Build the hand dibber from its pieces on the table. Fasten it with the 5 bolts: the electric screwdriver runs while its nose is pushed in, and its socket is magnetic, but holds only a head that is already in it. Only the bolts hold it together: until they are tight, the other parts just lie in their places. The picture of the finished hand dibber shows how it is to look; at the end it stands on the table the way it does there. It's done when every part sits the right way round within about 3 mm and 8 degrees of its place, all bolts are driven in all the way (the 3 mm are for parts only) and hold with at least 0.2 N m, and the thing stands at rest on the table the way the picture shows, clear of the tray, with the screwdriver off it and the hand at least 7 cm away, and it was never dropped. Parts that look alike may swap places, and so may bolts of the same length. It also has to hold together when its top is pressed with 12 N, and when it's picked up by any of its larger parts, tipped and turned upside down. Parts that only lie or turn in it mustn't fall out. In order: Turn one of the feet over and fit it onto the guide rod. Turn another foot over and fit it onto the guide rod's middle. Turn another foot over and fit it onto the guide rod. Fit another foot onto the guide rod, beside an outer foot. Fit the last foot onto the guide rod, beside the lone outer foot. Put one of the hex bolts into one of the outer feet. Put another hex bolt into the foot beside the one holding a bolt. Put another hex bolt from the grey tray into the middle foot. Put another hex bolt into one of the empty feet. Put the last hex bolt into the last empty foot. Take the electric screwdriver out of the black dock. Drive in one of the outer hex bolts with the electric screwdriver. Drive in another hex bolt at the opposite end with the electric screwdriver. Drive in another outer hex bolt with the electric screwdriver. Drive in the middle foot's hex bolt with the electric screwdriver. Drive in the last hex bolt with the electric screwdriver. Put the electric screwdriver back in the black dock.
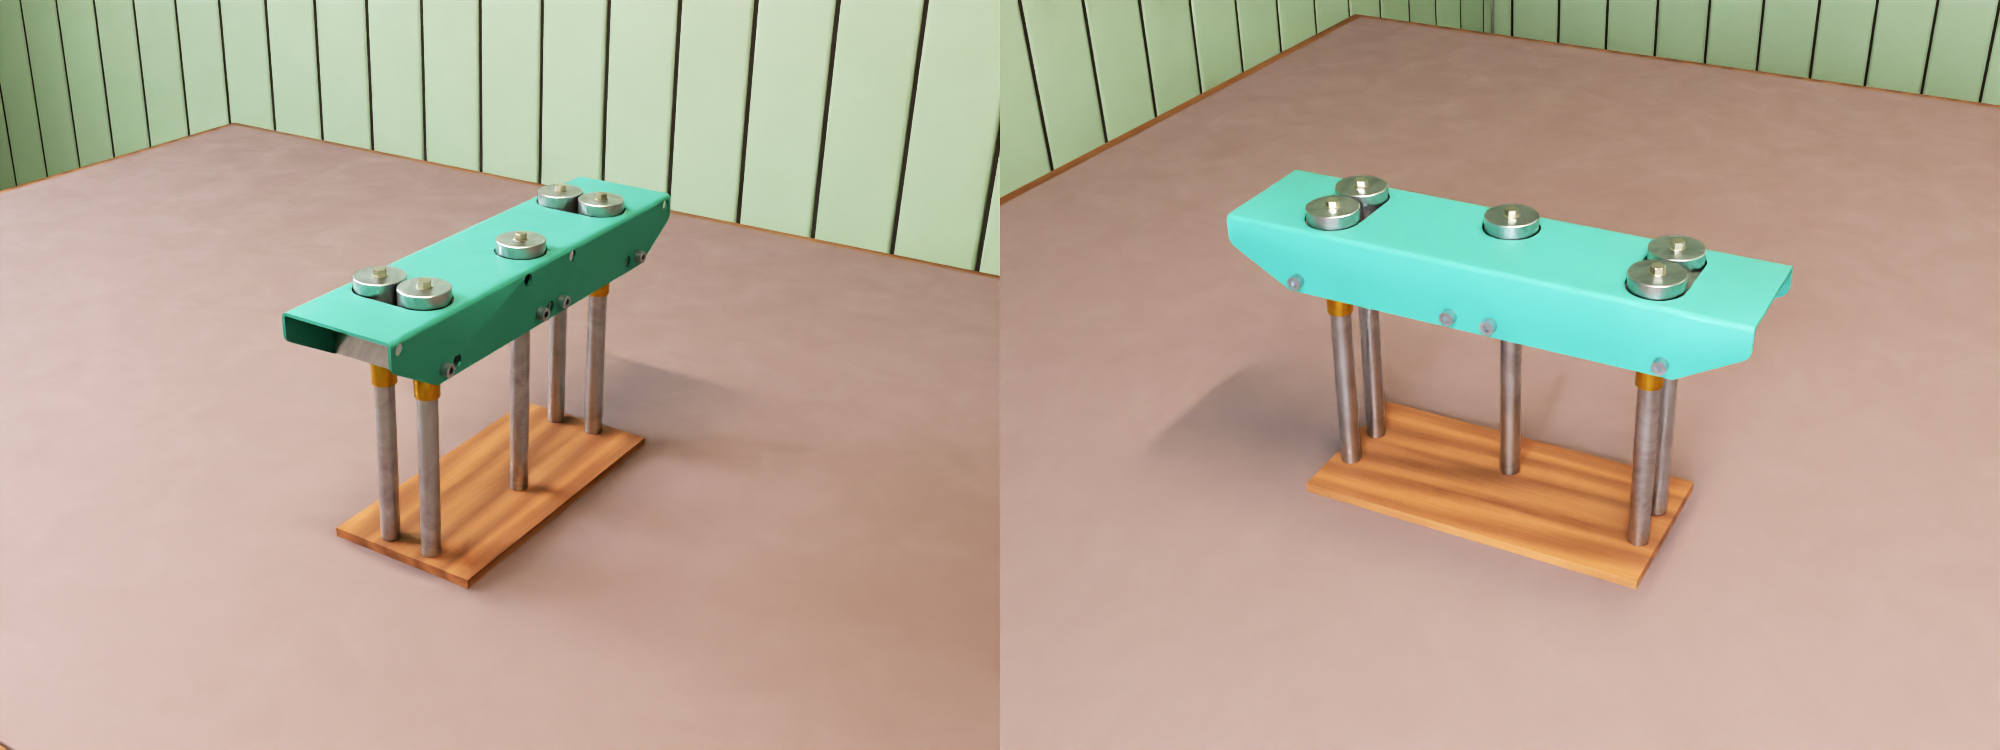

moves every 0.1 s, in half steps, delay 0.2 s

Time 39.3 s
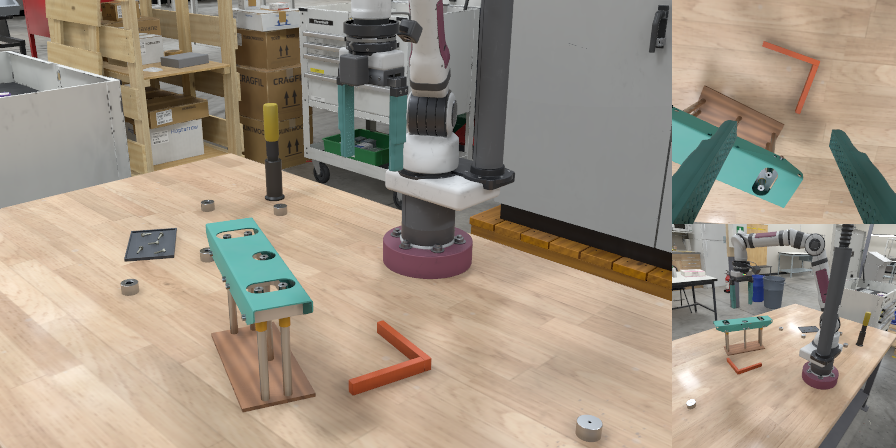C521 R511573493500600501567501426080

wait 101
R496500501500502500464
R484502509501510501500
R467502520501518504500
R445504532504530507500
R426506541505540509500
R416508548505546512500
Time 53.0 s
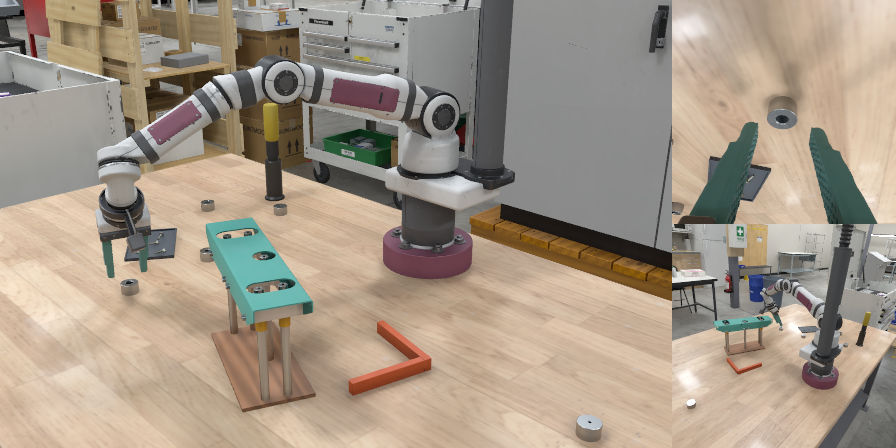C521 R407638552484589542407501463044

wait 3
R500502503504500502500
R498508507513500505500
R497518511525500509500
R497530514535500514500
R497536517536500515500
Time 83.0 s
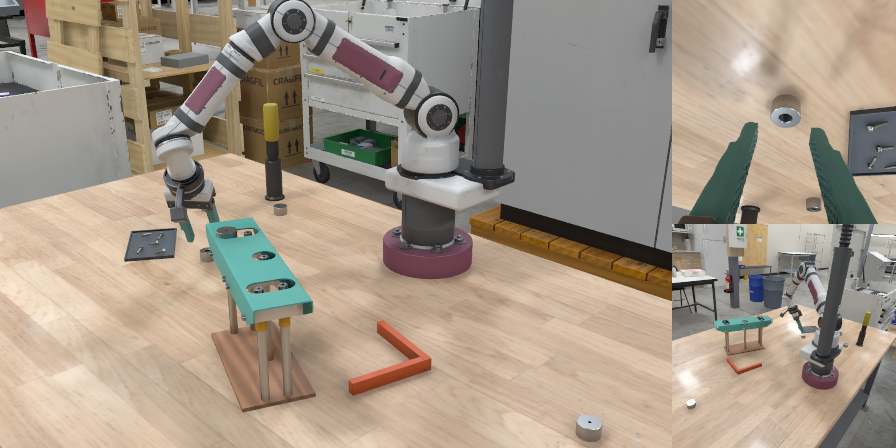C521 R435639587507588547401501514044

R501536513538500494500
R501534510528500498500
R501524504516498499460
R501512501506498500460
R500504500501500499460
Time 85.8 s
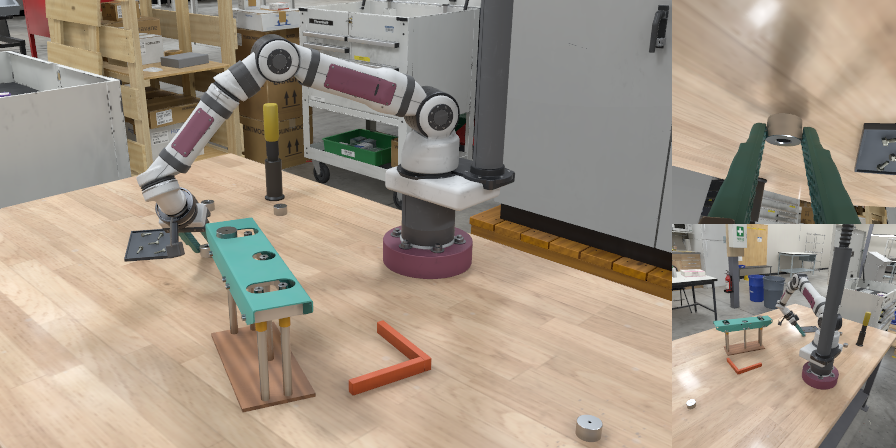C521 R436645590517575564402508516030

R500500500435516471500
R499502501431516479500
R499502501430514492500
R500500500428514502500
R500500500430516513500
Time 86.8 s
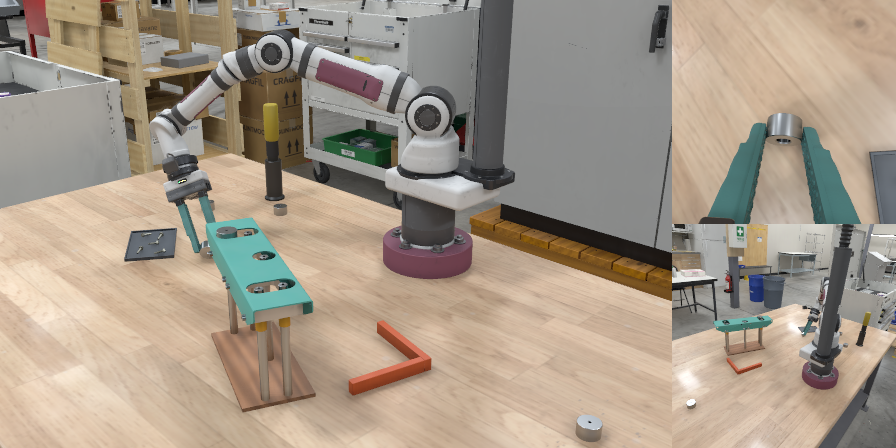C521 R436644589527583452405532502030

R500506503475518537500
R501514501484512523515
R501514499491506511514
hold
hold
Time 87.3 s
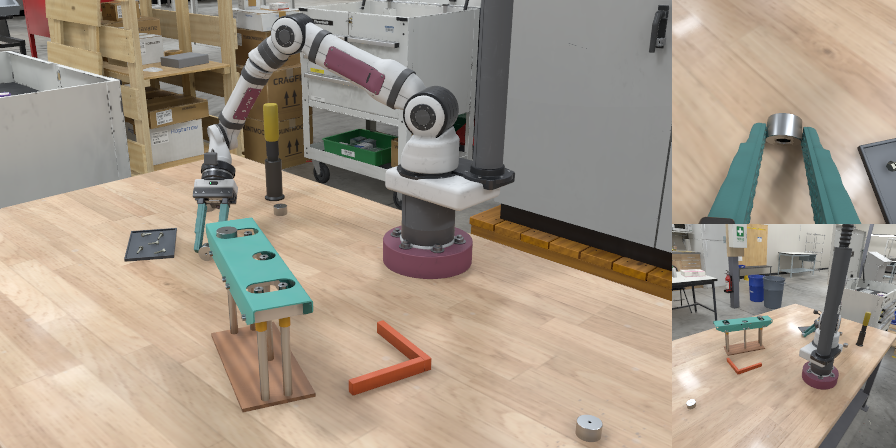C521 R436646589492570429401501513034

R501500501
hold
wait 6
R499500499506500500500
R499498499516500499500
R499496496531500495500
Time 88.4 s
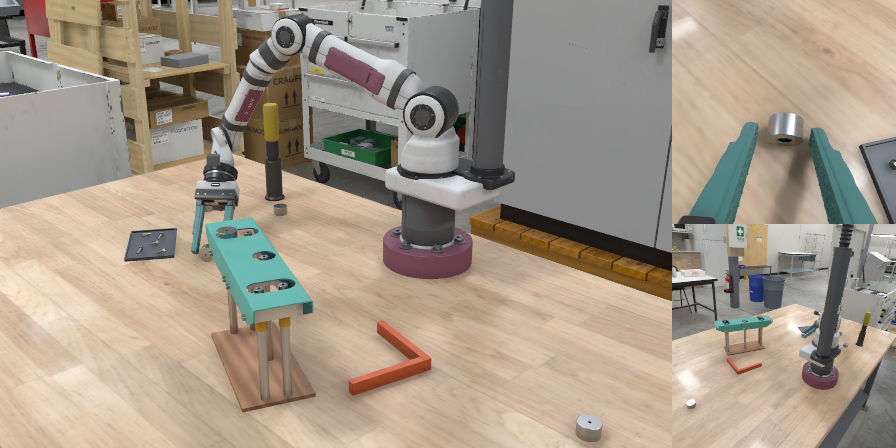C521 R436646589491570429401501513044

R500496494547500492500
R500496492558500489500
R500494494564500490500
R499496496567500490500
R497498494568500491500
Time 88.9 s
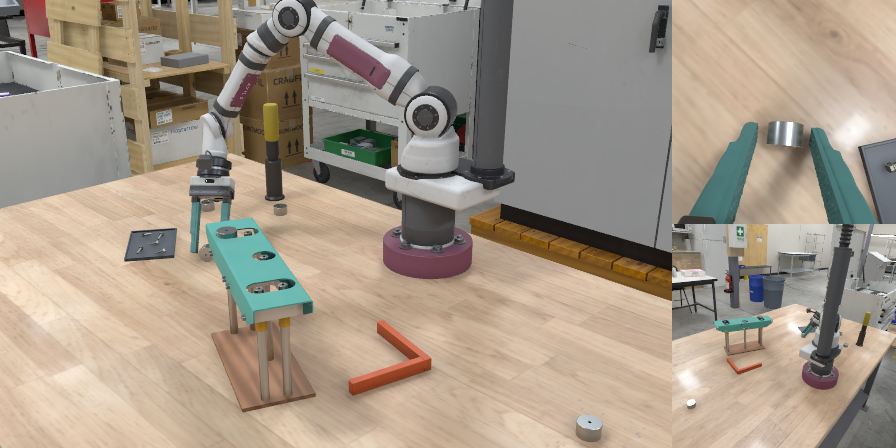C521 R436646588495589455401501513044

R497500494570500490500
R499502496567502490500
R499504499567502490500
R500506500568500491500
R500506500565500491500
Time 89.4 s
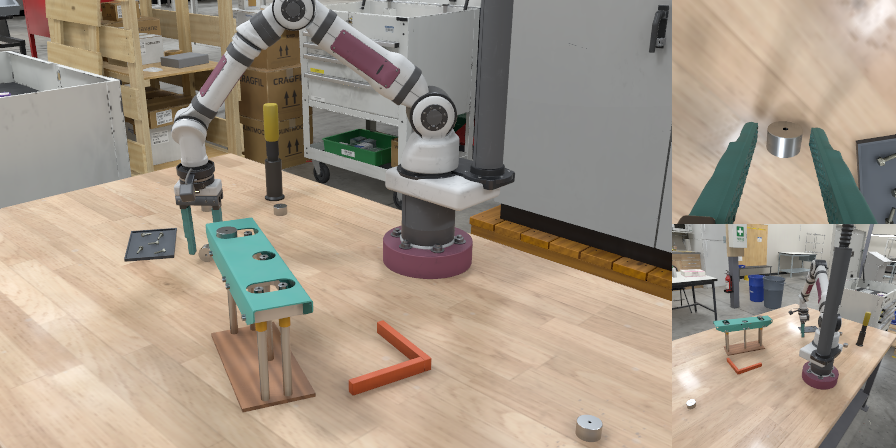C521 R435646587504599513401502514044

R500506500561502492500
R500506500551502493500
R501506501538500494500
R501504501523500498460
R501502501510500499460
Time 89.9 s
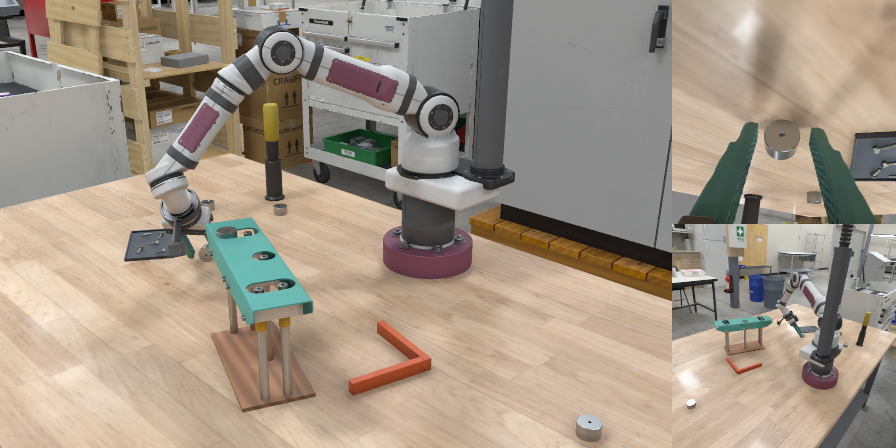C521 R435647587510578562401501515044

R500502500503500500460
R500502500500500500461
hold
hold
hold
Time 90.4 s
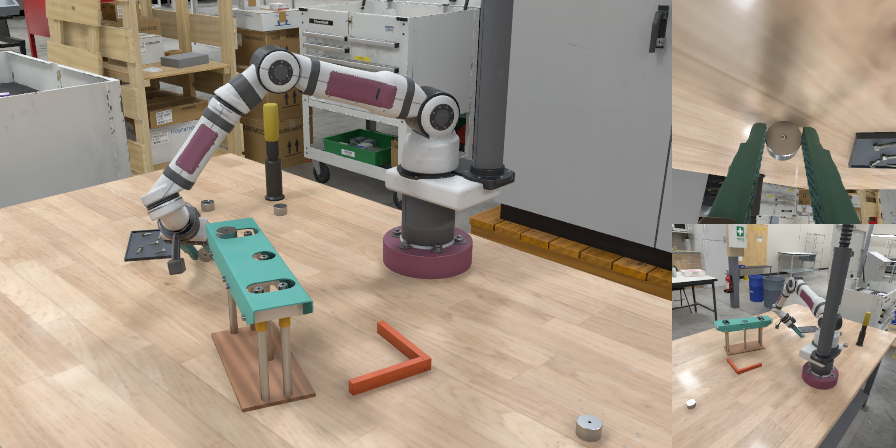C521 R435647587511570570401500515030

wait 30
R500496500
R501482499
R502464493496500498500
R508444479490500495500
R513432464485500490500
R519424450478500485500
R523422440474500483500
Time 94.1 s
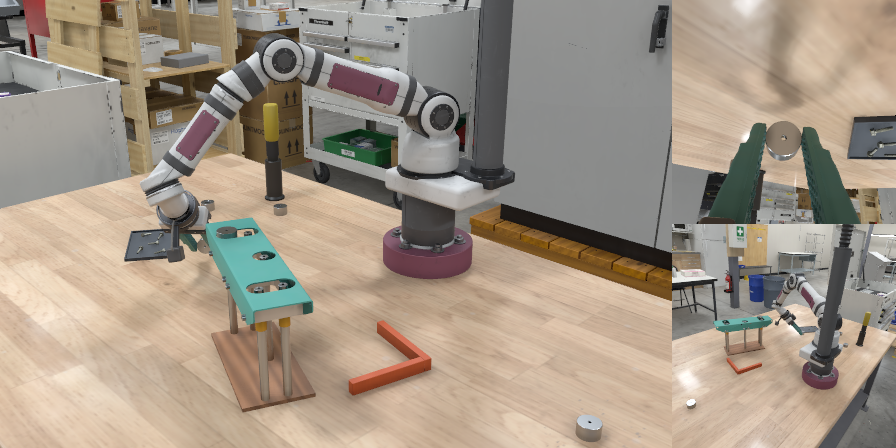C521 R435641585512573567401502515030

R526422434469500485500
R525424433468498483500
R527424432465498483500
R527428429464498485500
R530432426461498487500
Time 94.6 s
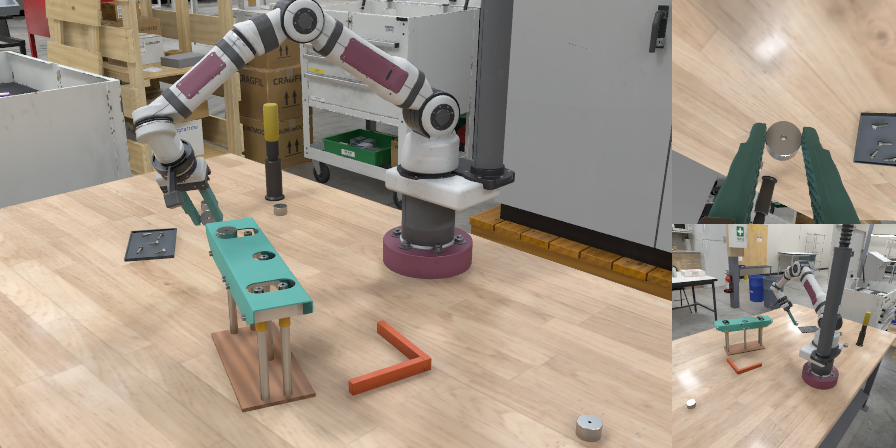C521 R441621570521585549402517511030

R533436423461498487500
R534438422461496490500
R533442421458496493500
R533448418456496494500
R533454415455496496500
